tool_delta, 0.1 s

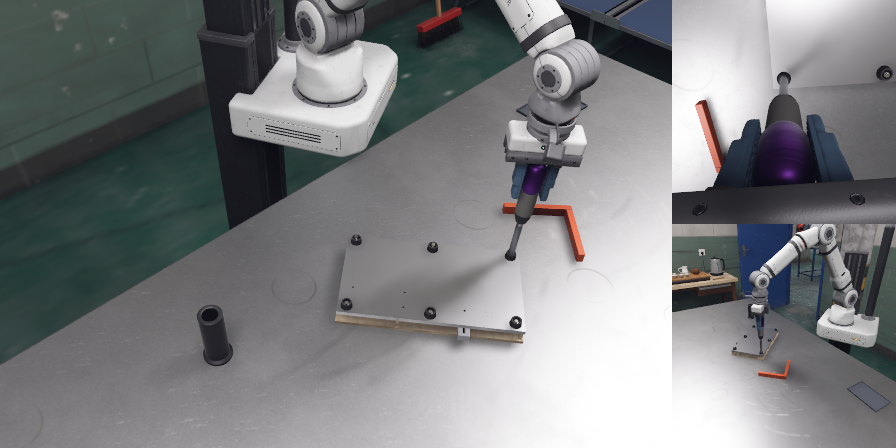R 318 702 781, -1 100 0, -99 -1 11, 34. Base. Camera 1651, 0 71 71, 100 0 0

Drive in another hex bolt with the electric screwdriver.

R500500502500500500466 B500500500
